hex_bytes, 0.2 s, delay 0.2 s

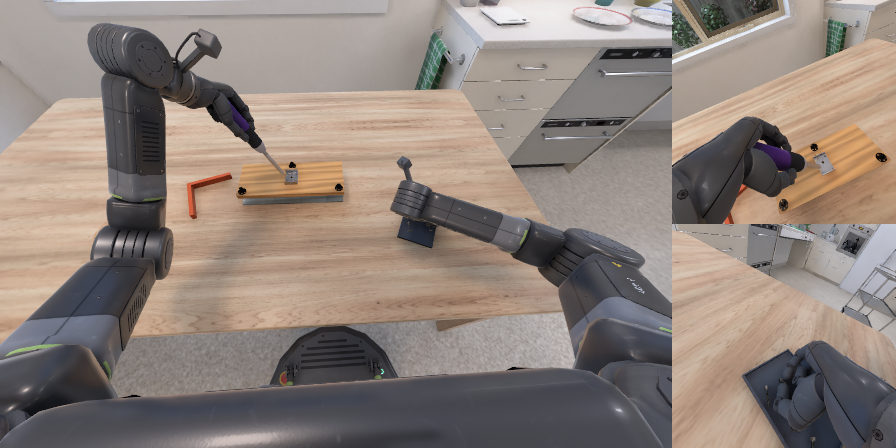R 253 557 385, -4 95 30, 99 -1 16, 0, tips 18 36 106, 18 58 108, 6 43 74, -10 41 66, -22 39 60. L -207 332 463, 34 94 -6, 3 -7 -100, 23, tips 15 -28 124, 23 -66 125, 6 -66 124, -10 -43 56, -22 -41 51. Base. Head -3 53. Camera 555, 0 85 53, 100 -1 0

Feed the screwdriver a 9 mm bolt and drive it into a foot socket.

800800800800800800FFF8008008007FF7ED800800800800800800800800800800800800800800800800E9C800800800800800800800800800800800800800800800800800800800800
